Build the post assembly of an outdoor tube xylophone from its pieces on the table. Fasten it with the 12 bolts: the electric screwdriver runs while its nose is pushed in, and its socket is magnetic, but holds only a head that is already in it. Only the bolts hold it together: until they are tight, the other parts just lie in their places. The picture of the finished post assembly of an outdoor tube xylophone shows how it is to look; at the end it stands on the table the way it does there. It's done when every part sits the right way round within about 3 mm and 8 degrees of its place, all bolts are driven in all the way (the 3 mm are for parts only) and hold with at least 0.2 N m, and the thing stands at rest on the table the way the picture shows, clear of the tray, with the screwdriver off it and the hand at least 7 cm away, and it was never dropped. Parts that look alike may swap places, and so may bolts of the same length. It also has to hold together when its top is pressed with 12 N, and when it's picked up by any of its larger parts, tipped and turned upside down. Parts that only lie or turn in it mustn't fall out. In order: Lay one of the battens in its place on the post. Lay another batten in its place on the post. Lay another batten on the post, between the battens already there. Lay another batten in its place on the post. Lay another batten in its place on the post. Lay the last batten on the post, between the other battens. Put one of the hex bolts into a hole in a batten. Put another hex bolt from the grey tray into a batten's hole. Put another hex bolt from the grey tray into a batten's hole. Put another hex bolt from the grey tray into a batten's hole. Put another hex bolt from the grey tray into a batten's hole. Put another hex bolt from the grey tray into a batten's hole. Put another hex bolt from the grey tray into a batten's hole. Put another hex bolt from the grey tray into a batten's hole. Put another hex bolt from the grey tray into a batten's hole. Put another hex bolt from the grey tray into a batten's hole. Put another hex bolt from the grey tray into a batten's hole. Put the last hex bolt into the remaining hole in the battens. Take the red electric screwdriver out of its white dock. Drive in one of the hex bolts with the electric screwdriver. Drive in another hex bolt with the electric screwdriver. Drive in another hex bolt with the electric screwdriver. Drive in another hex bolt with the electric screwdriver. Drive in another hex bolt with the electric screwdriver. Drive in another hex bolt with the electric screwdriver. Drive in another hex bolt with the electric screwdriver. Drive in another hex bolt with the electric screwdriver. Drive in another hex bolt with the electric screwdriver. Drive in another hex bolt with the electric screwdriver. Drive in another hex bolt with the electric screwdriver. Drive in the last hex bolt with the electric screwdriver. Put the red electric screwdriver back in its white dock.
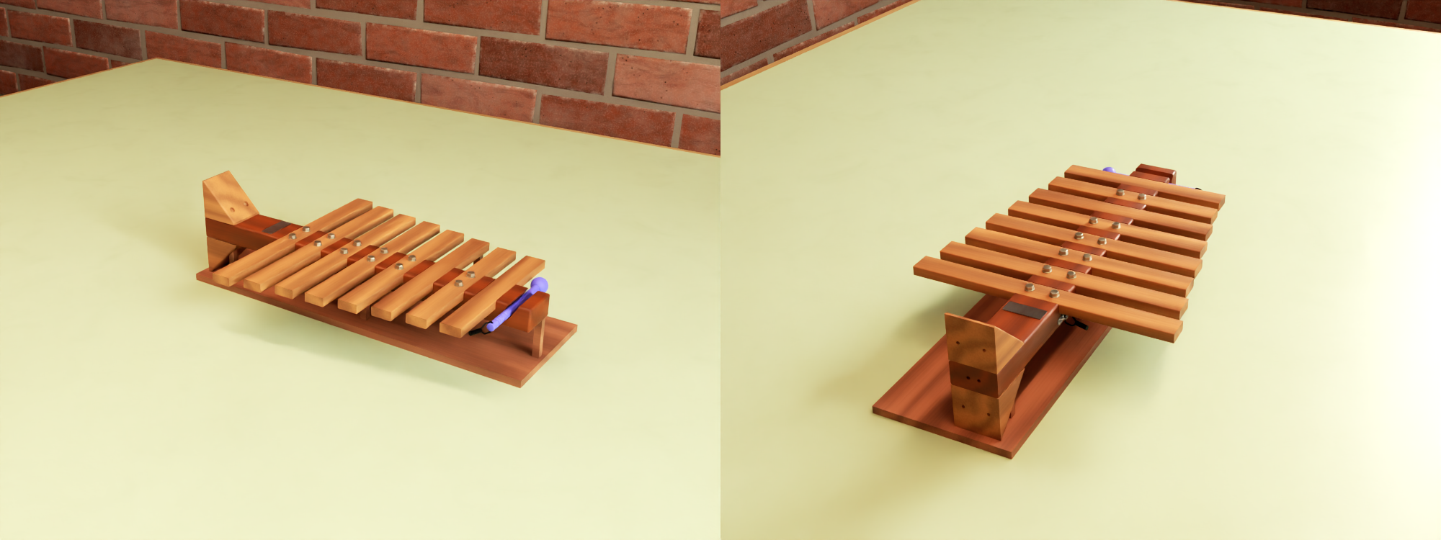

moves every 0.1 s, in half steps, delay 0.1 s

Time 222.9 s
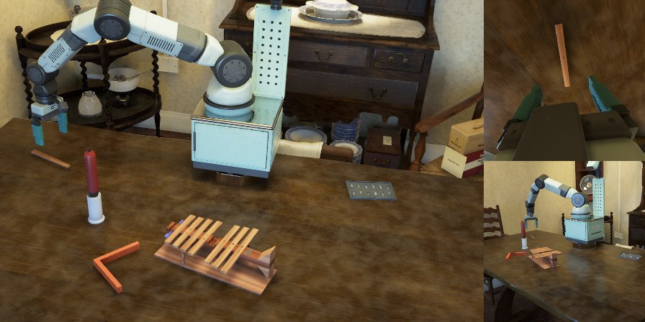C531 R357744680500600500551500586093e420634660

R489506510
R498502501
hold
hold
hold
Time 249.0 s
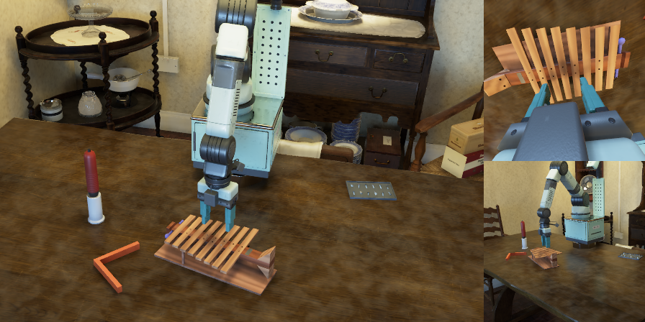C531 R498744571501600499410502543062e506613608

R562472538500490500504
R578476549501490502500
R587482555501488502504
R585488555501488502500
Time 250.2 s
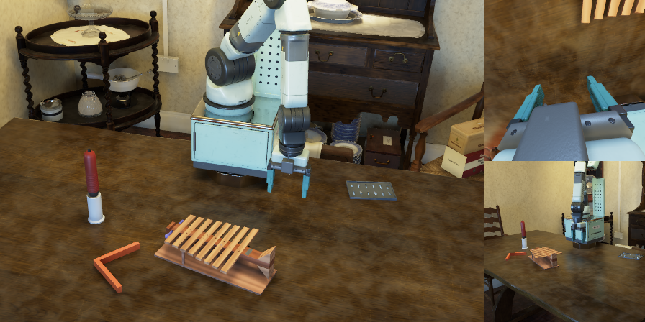C531 R548736602500600499403500524087e538602632

R589510556500490500503
R591508555502490499500
R596508556502490499500
R593512555499492498500
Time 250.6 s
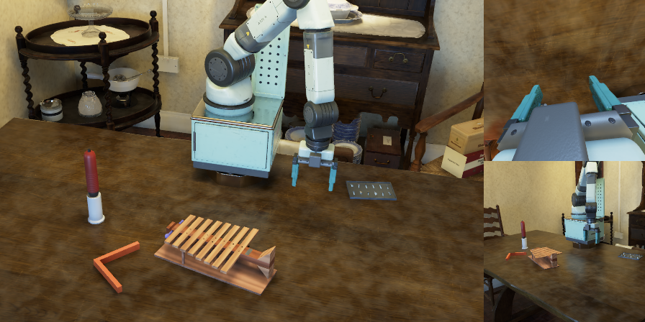C531 R567738614500600499401500517094e551604641

R589516556499492498500
R589520556500490500500
R591520555500490500500
R589522556500490500500
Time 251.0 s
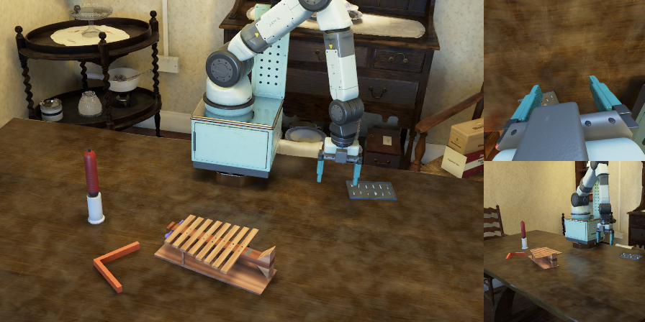C531 R586741626500600499401500511094e562609651

R584524553501490497500
R584528553501488497500
R579532551500490500500
R575538552500492500500
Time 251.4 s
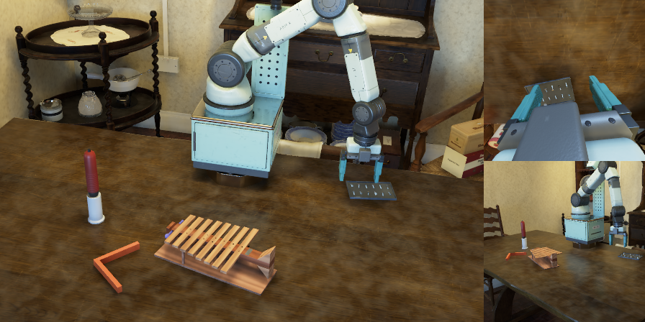C531 R605747638501600500400501503094e572616660

R558534539500494500500
R541528528
R522518514
hold
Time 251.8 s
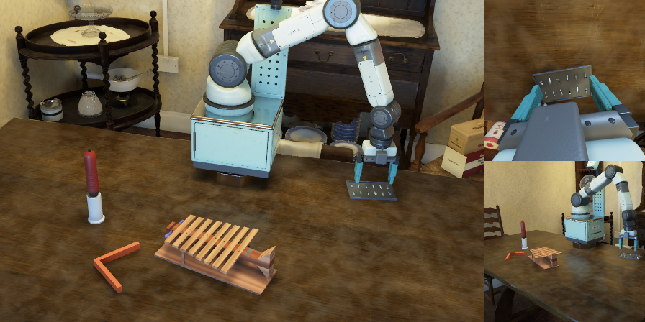C531 R617754646500600500400500498094e580625667

hold
hold
hold
hold
R500500500
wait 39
R500500500500500500460
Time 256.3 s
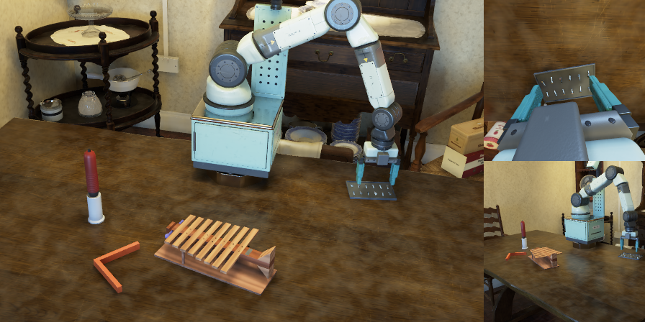C531 R618755647500600500400500498094e581626668

R505500507499500498460
R510500518497498499460
R519506536496496499465
R526514550494494500500
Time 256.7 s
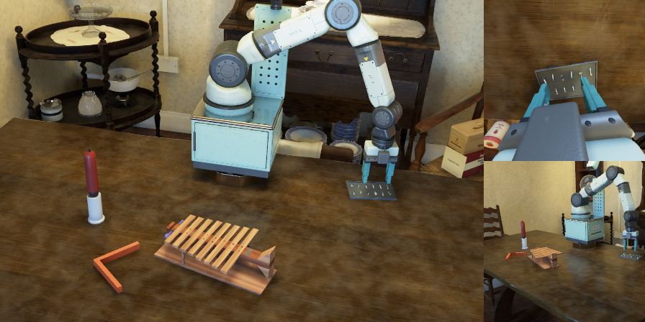C531 R620755650501600499400501497056e581627669

R530524555494494500500
R528532550496494499500
R521530535
R510522518498498501500
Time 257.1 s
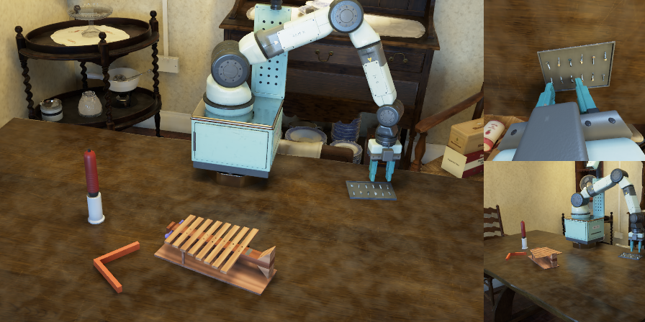C531 R625760660501600495400501493042e584632680

R505512507
R501504502
hold
hold
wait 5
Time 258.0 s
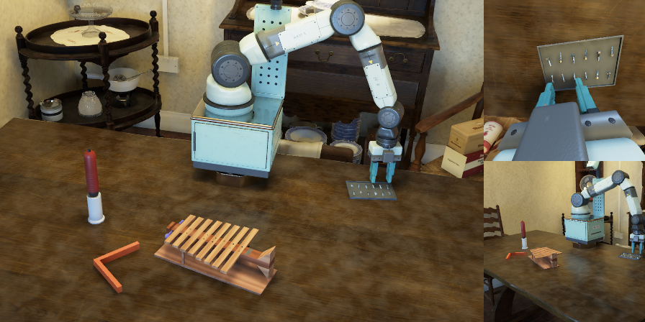C531 R626762662501600494400500493042e585635682

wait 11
R500502500500500500469
R500504500
R500508500
R501510497
R501510497
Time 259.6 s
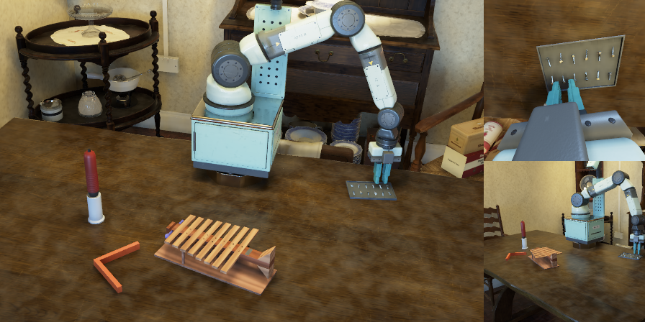C531 R626763662501600494400500493011e586635682

R499506498
hold
R500500500
hold
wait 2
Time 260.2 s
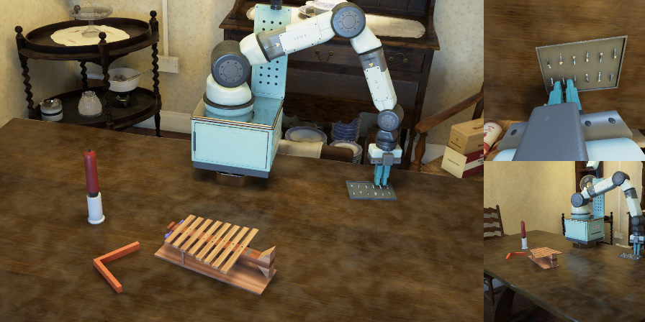C531 R626765661501600494400500493011e586637681

hold
R500502500
R501508502
R501510502
R501508502
R500506500
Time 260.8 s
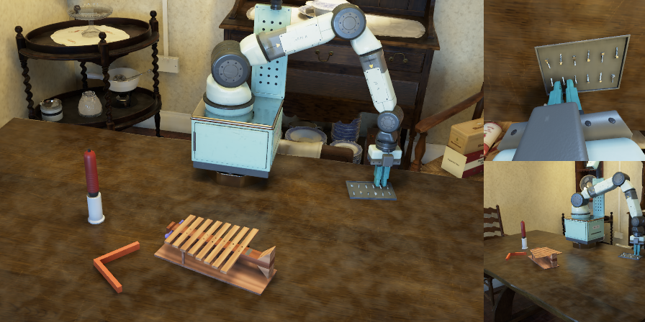C531 R627766662501600494400500493011e587638681

R500506500
R500504500
R500504500
R500504500
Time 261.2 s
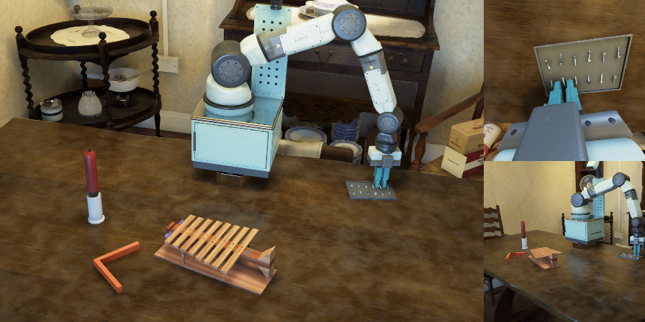C531 R627767662501600494400500493011e587639681

R500500500
hold
hold
hold
hold
hold
hold
hold
R500500500500500500489
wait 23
R500498500
R499492498
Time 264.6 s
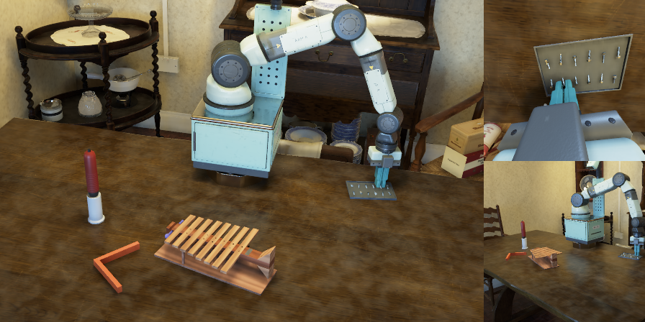C531 R627767662501600494400500493006e587639681

R494482496502500499500
R483468487504496501500
R471454476509488501500
R451448462514480504500
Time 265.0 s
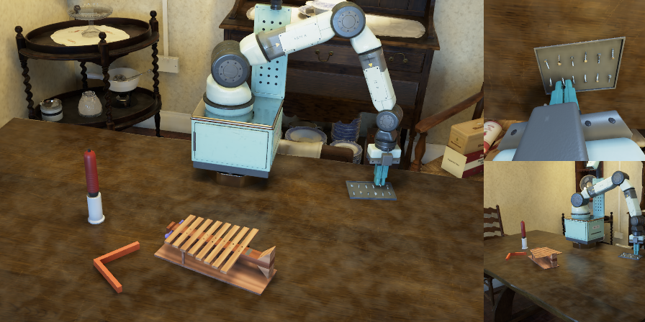C531 R625763661501600496400501492006e585635679

R436450450518472504500
R430456444523468507500
R426458439524466509500
R422462434522466509500
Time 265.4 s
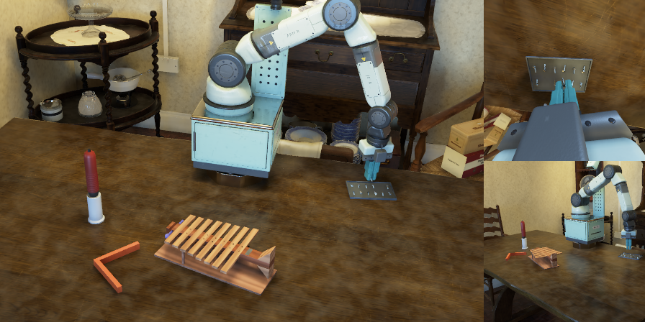C531 R613753651498600508404500473006e577623661

R418466433520468510500
R416472434521470512500
R416478436519470512500
R413480433517470513500
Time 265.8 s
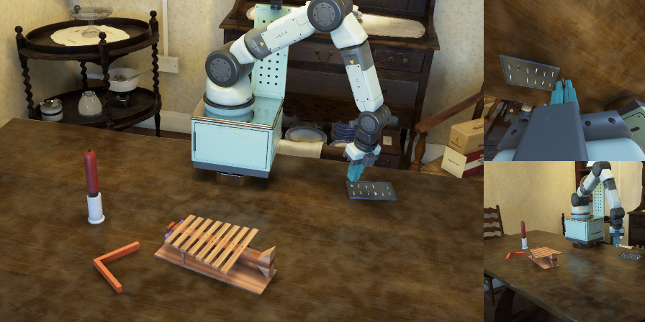C531 R596746637488597521413500451006e567618642

R411480433515472514500
R411482433515472514500
R411486433516472516500
R414486435514474516500
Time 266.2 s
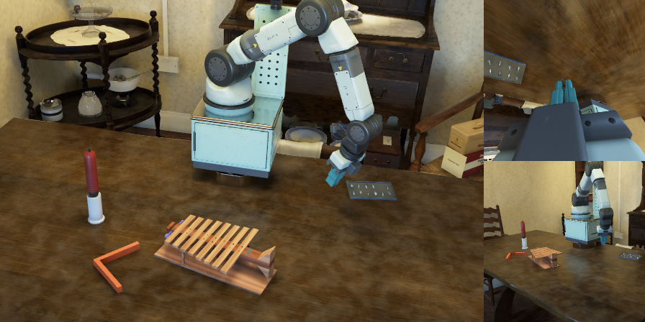C531 R578741623474592529425499434006e559618631

R411486432512474517500
R412488429510472516500
R412492429510472516500
R411494432510472518500e493520475
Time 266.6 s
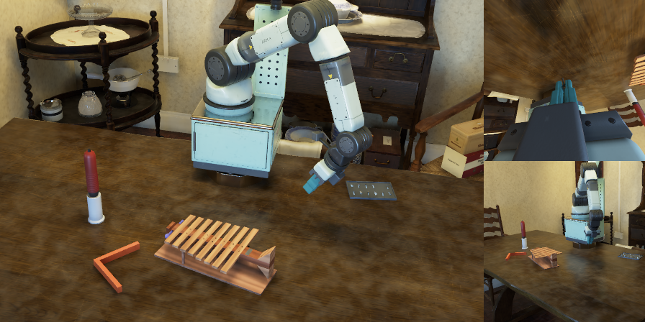C531 R559739609458585530440499420006e554620623

R411494433511472519500
R412496431509470520500
R411500427507470521500
R413502426505468521500
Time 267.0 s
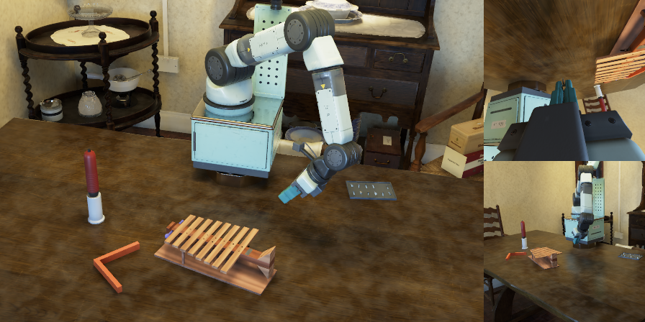C531 R540738594441576526458499409006e552625618

R411502427505468521500
R409506428504464524500
R412510429502464525500
R411516432500464525500
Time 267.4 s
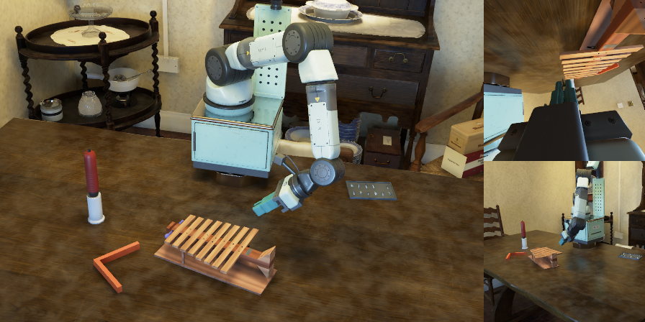C531 R521738579425565514480498402006e551631612

R414520435500468523500
R429524446500476517500
R445528458499484509500
R468524475
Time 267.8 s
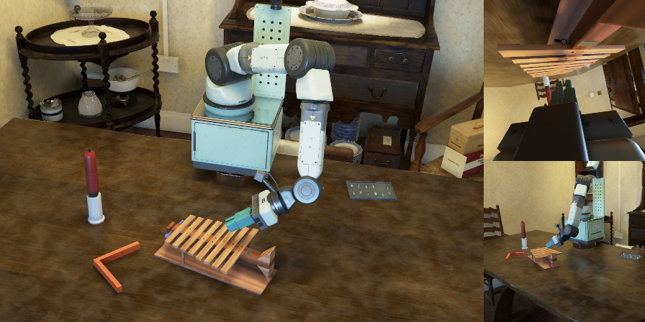C531 R503742565414552497502498400006e553641608

R485518488498498501500
hold
hold
hold
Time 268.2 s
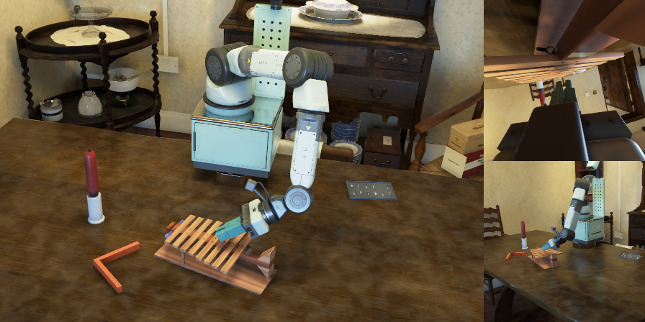C531 R499746562414550494505497400006e552646606

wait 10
R500502500
R499506498
R499510498
R498512501
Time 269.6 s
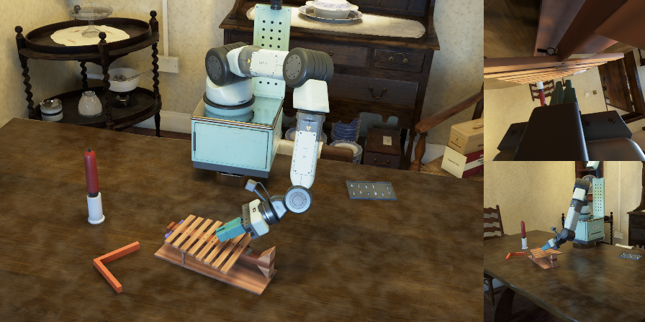C531 R499746562414550494505497400006e552646606

R498510501
hold
hold
hold
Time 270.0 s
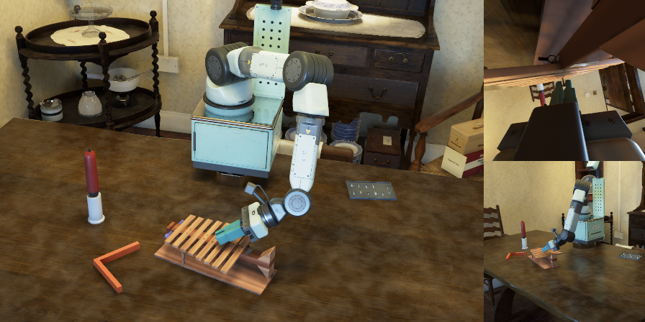C531 R499748562414550494505497400006e552648605

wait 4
R502502499
R502504499
R502506499
hold
R499504498500496500500
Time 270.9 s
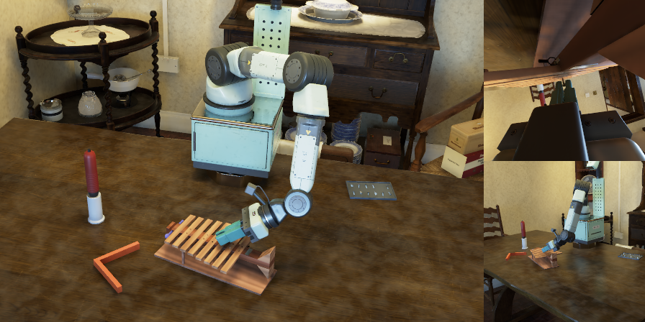C531 R499749562414550494505497400006e552648605

R499502498500490500500
R499502498500488500500
R501502497500490500500
hold
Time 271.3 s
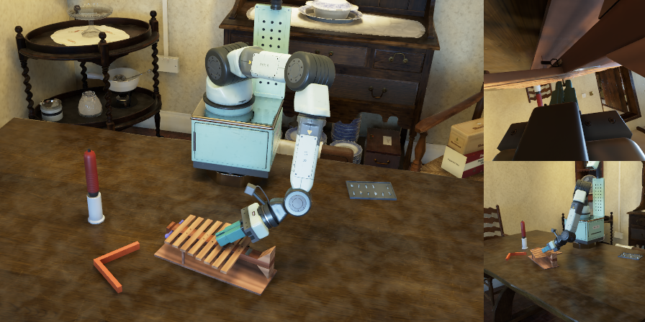C531 R499749561414550489511497401006e554648606

R502502499500500500500
R503502501500506500500
R503502501500512500500
R503502503499516498500
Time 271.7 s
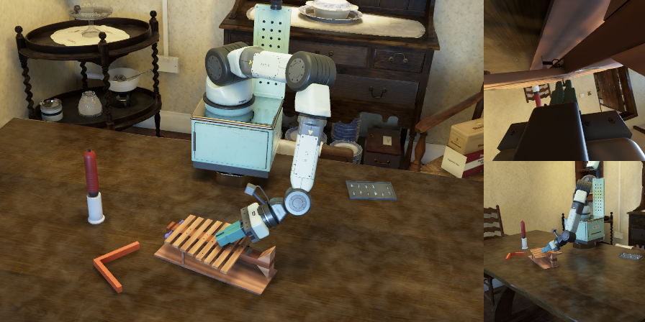C531 R499749561414550489511497401006e554648606

R503502503499516498500
R501502504499514498500
R501502502499510498500
hold
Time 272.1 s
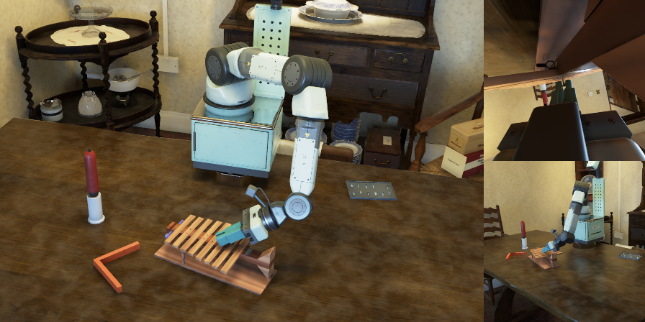C531 R499749562413550498500497400006e551650604

R500500500500498500500
R499500498500494500500
R499502496500488500500
R499502496501486504500
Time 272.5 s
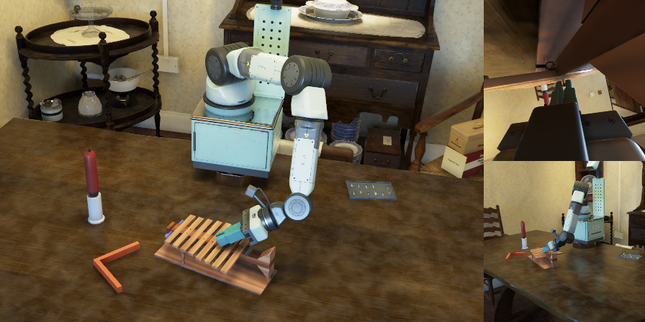C531 R499750562414550498500497400006e551650604

R501502497501488508500
R502502499499496511500
R503500501498506511500
R503500503498508511500
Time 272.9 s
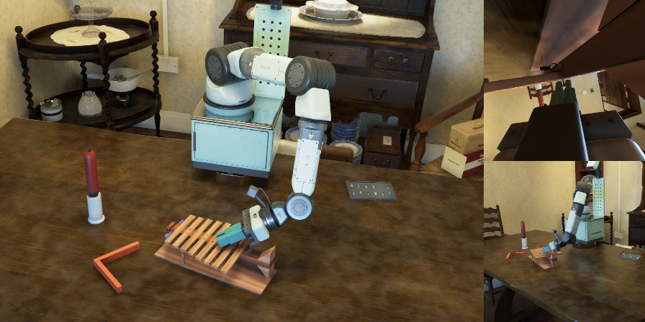C531 R499750561411546492508497400006e554652606

R503500501500502513500
R502500499500498513500
R502500499500498513500
R502500499499498509500
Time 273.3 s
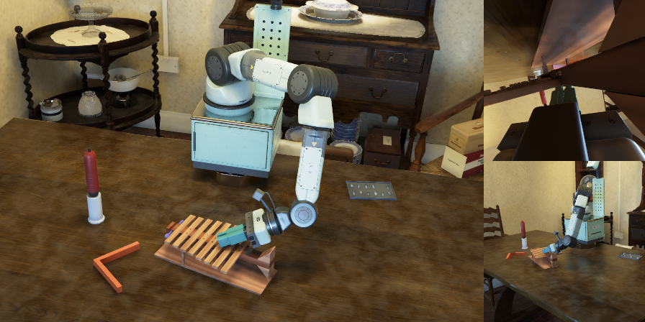C531 R499750562408538494505497400006e556657606

R502502499
hold
R500502500
R500504500500500500500
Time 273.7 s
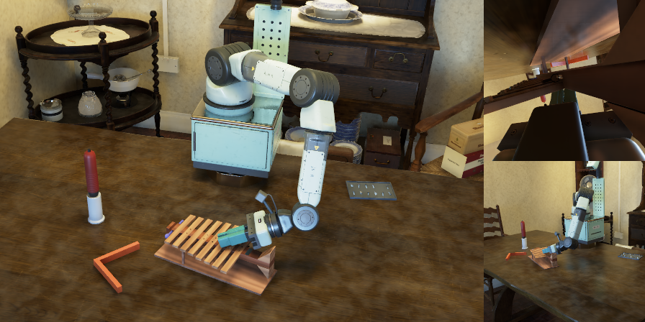C531 R500750561406534493506497400006e558659606

R500504500
hold
R500506500
hold
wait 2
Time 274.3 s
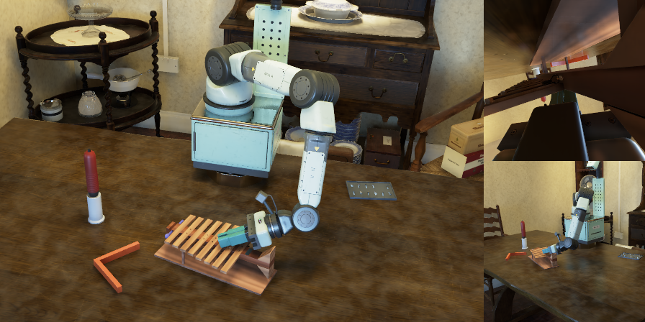C531 R500750561406533493506497400006e558660606

Re485496488
hold
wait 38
R500504500
R500500500
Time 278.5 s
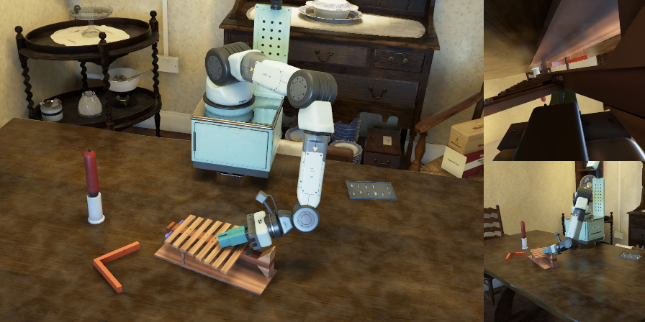C531 R500750561406533493506497400006e556659605

R500498500
hold
R500498500500500500515
R500498500500500500506
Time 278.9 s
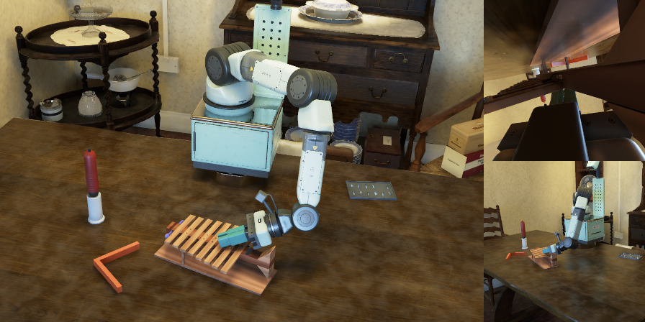C531 R500750561406534493506497400006e556659605

hold
hold
R501498502
R501494502
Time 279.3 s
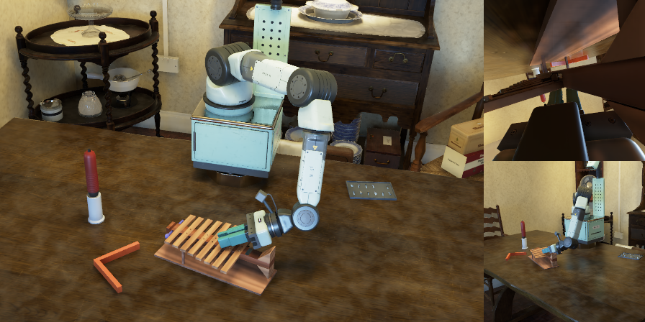C531 R500750561406534493506497400012e556658605

R503488503
R506478506500498500504
R520470514501494496506
R540464524500484487500
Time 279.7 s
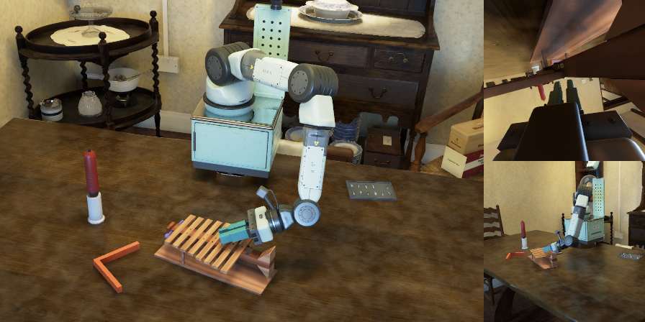C531 R501746563406534492507497400012e556656606

R561466536502474480510
R578474547504466475500
R587480555505464473503
R590486558507462470500
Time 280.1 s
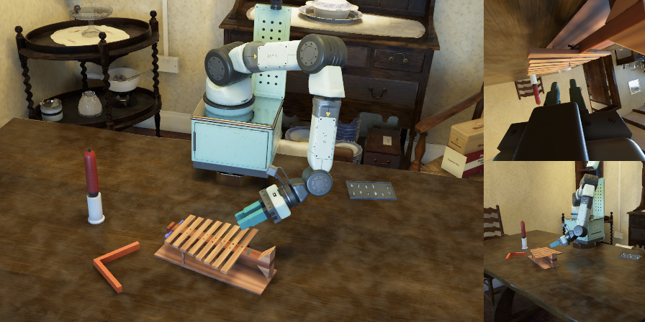C531 R514740571416548475527496404025e561639616

R588490558507464472504
R591494561510466475500
R594498563511466477503
R595500560511466477500
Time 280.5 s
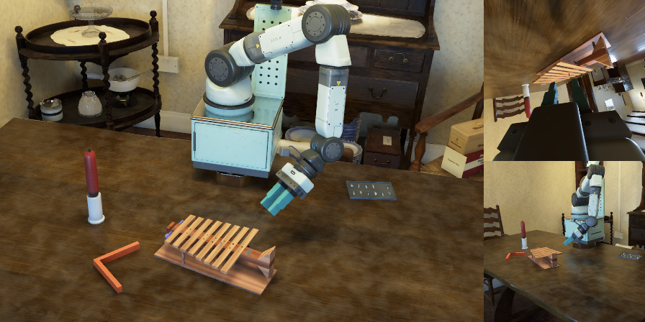C531 R533738584436565459550494414032e564624631

R597500560512468479503
R595502560514468480500
R594506563515468482503
R598506563517468481500
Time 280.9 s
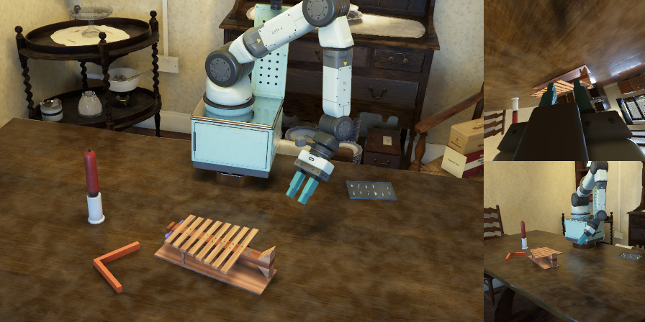C531 R553738597458577452568492427038e564616642

R598506563517468481503
R596508562518468483500
R596510562518468485500
R597514560518468485500
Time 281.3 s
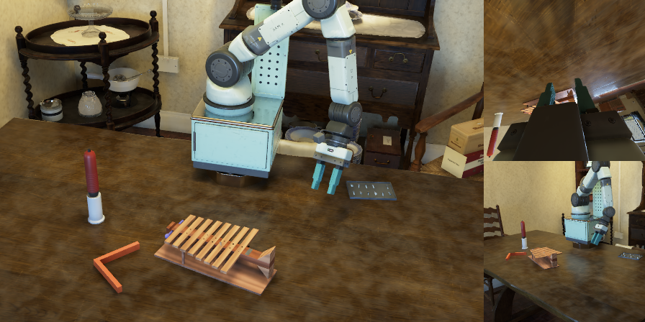C531 R574740610479587455582491444041e564612649

R599518559521468486500
R594520558521468488500
R595522560523466488504
R597524560523464488500
